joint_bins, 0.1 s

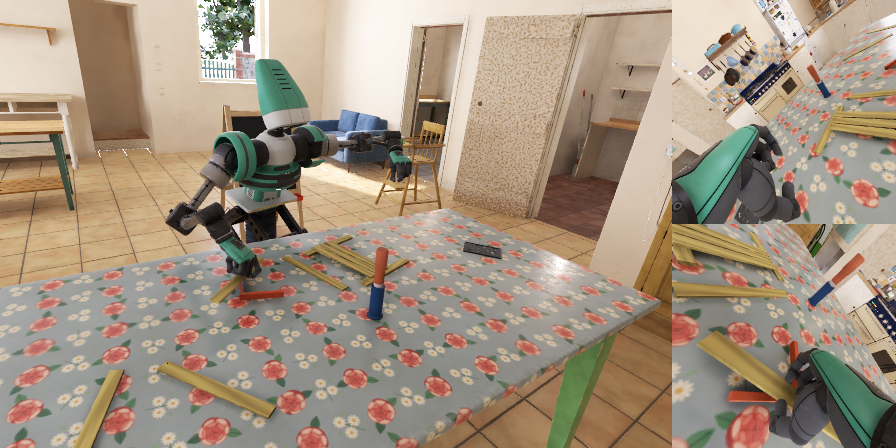R joints 9 45 26 106 65 -88 -34, 462 -444 801, -5 -7 -100, 87 49 -8, 15, tips 17 26 106, 17 67 107, 6 45 63, -10 43 56, -22 42 51. L joints 98 78 -69 114 95 -53 2, 549 239 1008, 22 -15 -96, -79 55 -27, 25, tips 16 -19 106, 17 -74 107, 6 -43 74, -10 -40 66, -21 -39 60. Torso joints 167. Base. Camera 1343 -1031 1424, -61 70 -38, 74 67 6

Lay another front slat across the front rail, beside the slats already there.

133 128 117 134 128 127 131 1 128 128 128 128 128 128 128 128 128 128 128 128 128 128 128 128 128 128 128 128 128 128 65 128 128 128 128 128 128 128 128 128 128 128 128 128 128 128 128 128 128 128
